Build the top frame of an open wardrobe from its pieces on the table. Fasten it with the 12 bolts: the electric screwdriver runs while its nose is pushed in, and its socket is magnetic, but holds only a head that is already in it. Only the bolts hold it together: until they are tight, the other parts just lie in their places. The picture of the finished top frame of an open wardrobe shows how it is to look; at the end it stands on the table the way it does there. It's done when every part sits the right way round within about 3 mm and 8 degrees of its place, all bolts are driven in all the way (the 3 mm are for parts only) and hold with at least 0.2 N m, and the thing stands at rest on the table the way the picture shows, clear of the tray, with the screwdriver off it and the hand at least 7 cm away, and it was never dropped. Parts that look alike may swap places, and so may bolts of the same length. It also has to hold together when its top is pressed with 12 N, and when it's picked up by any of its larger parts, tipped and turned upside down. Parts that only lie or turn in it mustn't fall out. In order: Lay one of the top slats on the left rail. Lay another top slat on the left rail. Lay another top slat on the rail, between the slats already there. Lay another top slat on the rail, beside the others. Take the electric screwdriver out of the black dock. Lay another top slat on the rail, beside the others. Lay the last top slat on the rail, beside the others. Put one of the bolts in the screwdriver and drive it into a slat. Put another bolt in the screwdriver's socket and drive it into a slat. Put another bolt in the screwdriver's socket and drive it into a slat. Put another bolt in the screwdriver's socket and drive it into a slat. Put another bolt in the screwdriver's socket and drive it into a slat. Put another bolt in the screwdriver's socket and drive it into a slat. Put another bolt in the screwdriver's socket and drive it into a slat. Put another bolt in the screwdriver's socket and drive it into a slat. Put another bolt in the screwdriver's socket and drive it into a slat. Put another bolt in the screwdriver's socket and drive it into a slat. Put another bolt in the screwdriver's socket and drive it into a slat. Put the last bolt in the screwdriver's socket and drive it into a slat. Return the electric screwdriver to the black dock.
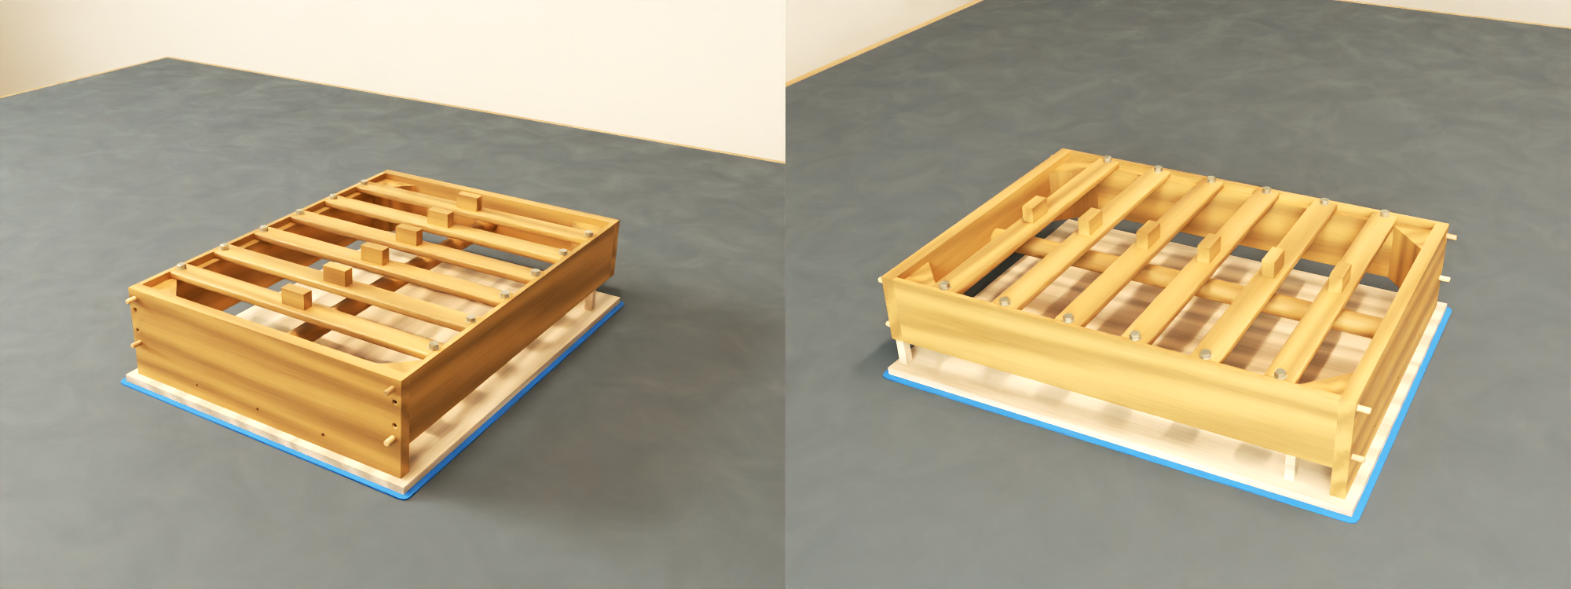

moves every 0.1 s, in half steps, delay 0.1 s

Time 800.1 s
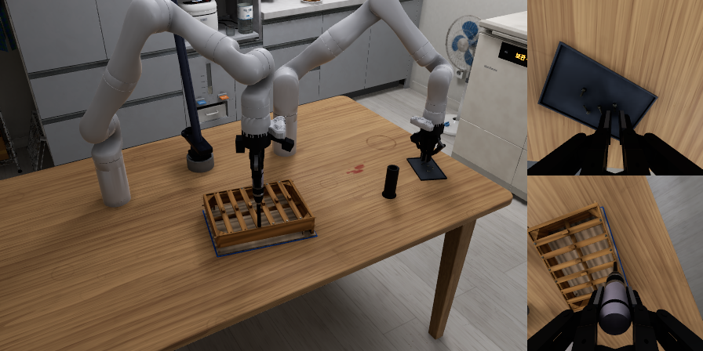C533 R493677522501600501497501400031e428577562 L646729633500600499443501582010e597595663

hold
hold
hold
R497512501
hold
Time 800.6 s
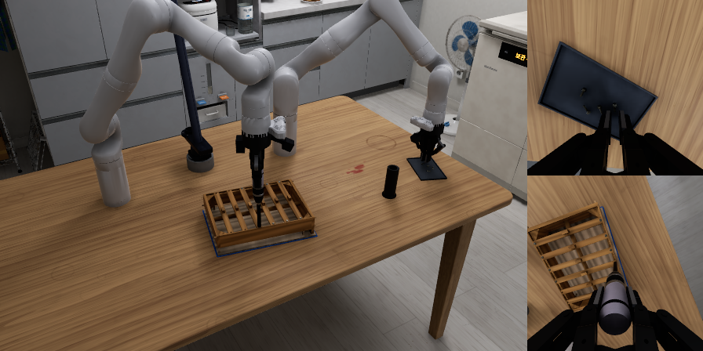C533 R493677522501600500497501400031e428577562 L646729633500600499443501582010e597595663

hold
hold
hold
hold
hold
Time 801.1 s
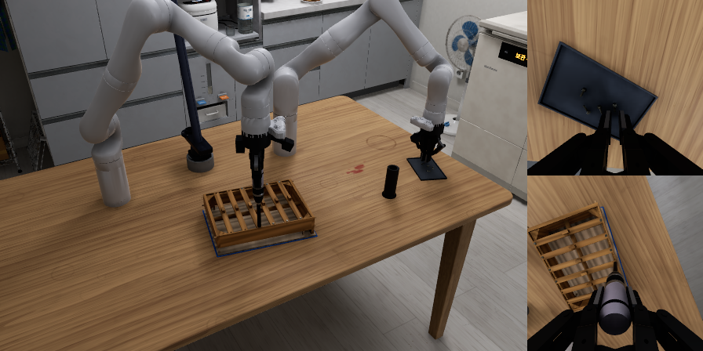C533 R493677522501600501497501400031e428577562 L646729633500600499443501582010e597595663

hold
hold
hold
hold
hold
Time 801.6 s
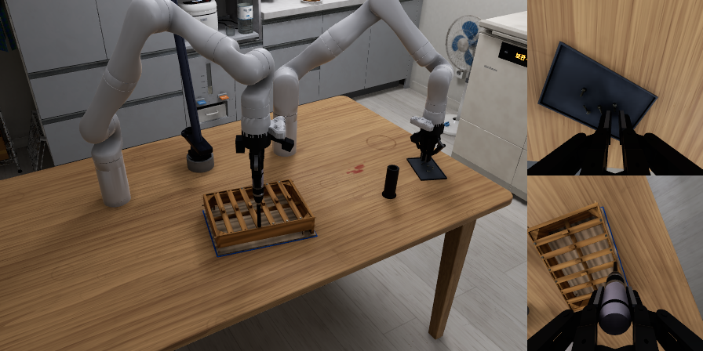C533 R493677522501600501497501400031e428577562 L646729633500600499443501582010e597595663

hold
hold
hold
hold
hold
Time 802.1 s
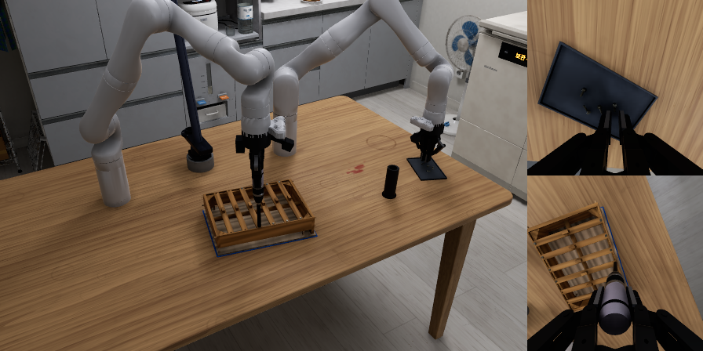C533 R493677522501600501497501400031e428577562 L646729633500600499443501582010e597595663

hold
hold
hold
hold
hold
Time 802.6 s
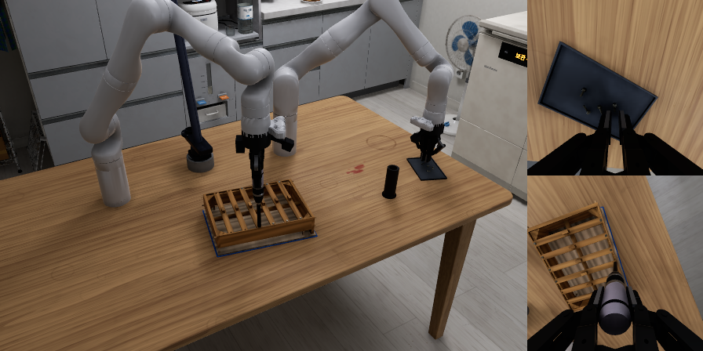C533 R493677522501600501497501400031e428577562 L646729633500600499443501582010e597595663

hold
hold
hold
hold
hold
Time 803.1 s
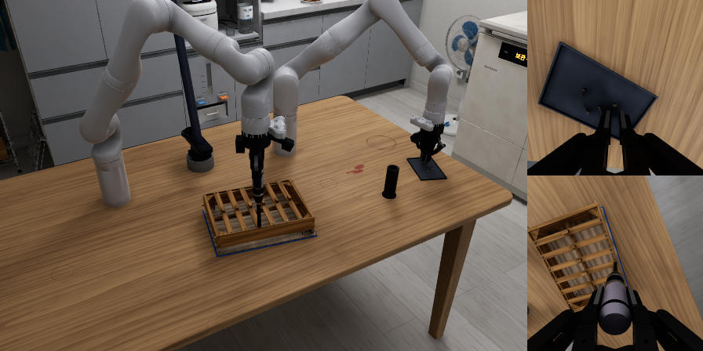C533 R493677522501600501497501400031e428577562 L646729633500600499443501582010e597595663

hold
hold
hold
hold
hold
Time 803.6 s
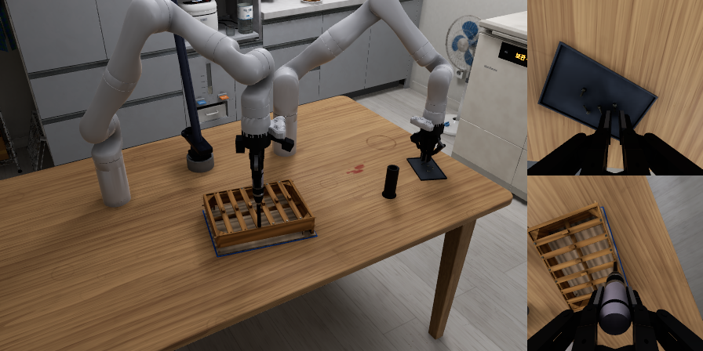C533 R493677522501600501497501400031e428577562 L646729633500600499443501582010e597595663

hold
hold
hold
hold
hold
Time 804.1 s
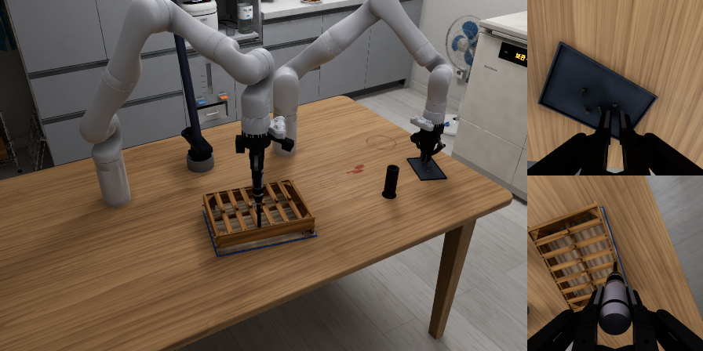C533 R493677522501600501497501400031e428577562 L646729633500600499443501582010e597595663

hold
hold
hold
hold
hold
